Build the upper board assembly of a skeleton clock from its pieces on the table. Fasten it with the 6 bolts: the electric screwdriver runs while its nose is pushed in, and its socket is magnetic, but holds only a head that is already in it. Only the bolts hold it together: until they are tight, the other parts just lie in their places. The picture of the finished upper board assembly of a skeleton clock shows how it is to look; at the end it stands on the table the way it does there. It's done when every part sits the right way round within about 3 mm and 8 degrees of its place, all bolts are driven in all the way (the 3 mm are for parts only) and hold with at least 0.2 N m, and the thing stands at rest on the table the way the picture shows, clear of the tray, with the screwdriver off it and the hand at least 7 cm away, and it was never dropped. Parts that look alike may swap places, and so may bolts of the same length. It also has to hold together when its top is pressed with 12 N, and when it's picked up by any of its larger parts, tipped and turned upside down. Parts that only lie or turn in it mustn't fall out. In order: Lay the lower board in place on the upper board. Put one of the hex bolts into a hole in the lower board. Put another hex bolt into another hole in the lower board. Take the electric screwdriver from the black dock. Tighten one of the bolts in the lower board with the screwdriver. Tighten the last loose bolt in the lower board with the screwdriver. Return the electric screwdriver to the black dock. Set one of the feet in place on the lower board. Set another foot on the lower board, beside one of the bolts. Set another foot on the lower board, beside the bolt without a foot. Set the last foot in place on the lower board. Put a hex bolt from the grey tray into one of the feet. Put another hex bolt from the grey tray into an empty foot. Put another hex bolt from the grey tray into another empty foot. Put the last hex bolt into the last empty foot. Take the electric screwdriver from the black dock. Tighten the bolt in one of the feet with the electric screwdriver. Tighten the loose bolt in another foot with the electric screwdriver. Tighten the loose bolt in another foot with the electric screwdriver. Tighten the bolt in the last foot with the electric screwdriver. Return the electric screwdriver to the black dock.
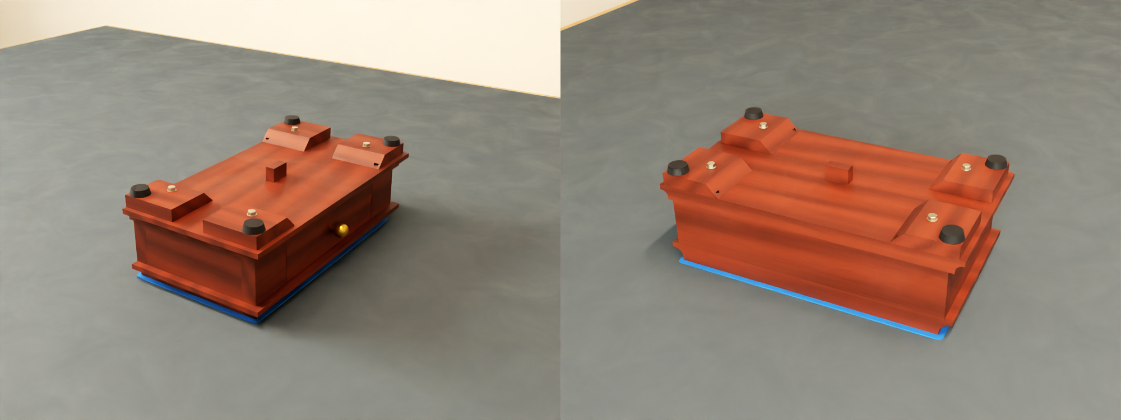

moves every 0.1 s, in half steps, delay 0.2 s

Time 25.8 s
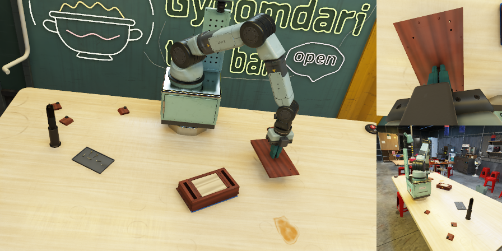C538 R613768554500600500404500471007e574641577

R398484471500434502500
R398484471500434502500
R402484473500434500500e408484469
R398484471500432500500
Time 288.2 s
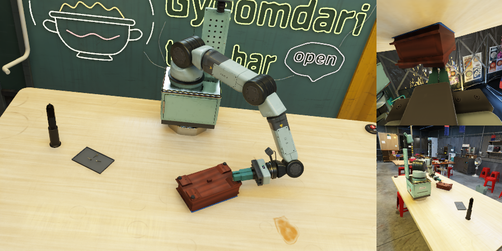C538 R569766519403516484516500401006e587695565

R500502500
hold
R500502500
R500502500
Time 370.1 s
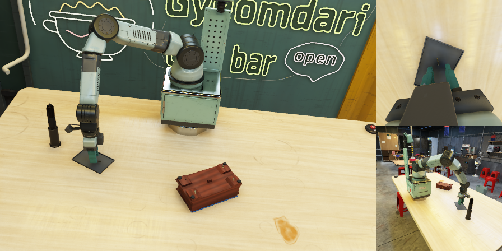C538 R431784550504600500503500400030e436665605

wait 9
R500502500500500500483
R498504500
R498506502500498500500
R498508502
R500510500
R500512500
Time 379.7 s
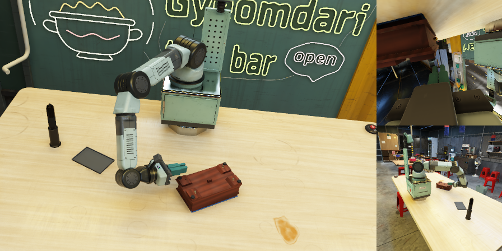C538 R523761522587516546453500588006e469692551

R505502488
R503502490
R505504490
R505504488
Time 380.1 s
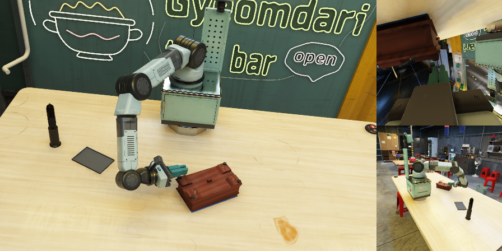C538 R523761520587516546453500588006e471694551

R505504488
R503504490
R503504492
R503502494
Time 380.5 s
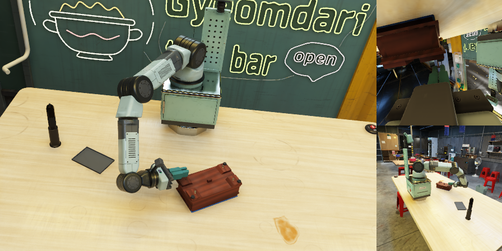C538 R524762518587516546453500588006e472696550

R500502496
R500504498
hold
hold
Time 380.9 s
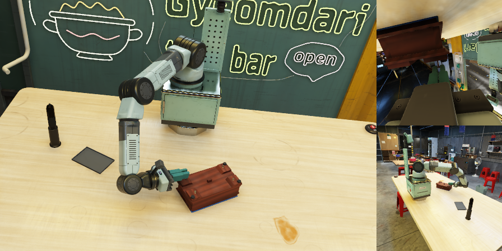C538 R525763516587516546453500588006e473697549

R500502500
R500504500
hold
R500502500
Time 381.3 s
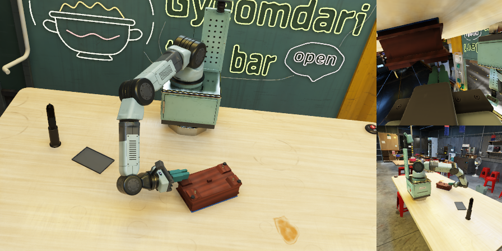C538 R525763516587516546453500588006e473698549

R500502500
hold
R500502500
R500502500
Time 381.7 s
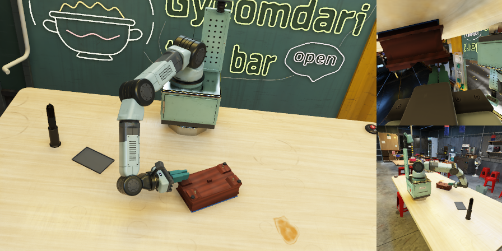C538 R525764516587516546453500588006e474698549

R500504500
R500504500
R500506500
R500506500
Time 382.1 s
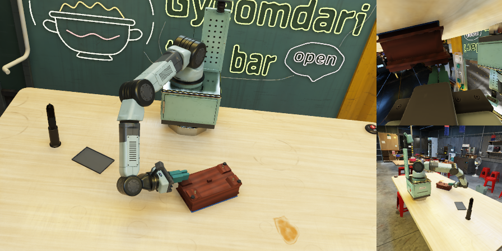C538 R525764516587516546453500588006e474699549

R500506500
R500506500
hold
R500504500
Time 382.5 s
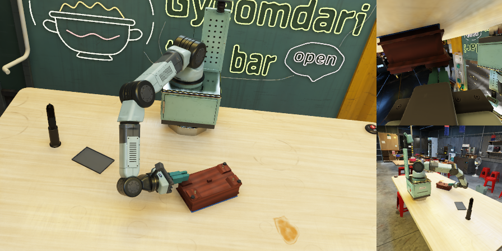C538 R525766516587516546453500588006e474700549

hold
hold
R500502500
hold
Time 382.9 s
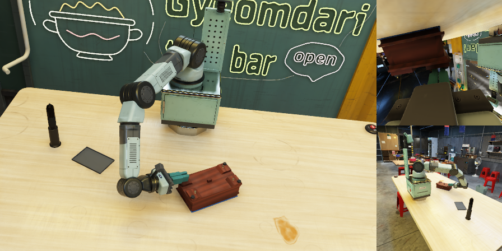C538 R525766516587516546453500588006e474701549

R498504500
hold
R500500500
hold
hold
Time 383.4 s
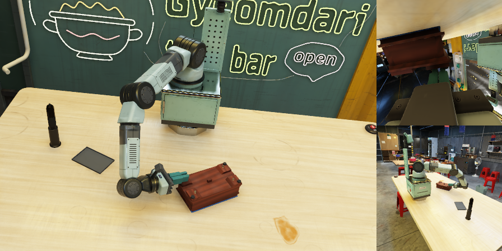C538 R525766516587515546453500588006e474701549

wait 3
R500500500500500500515
R500500500500500500506
hold
hold
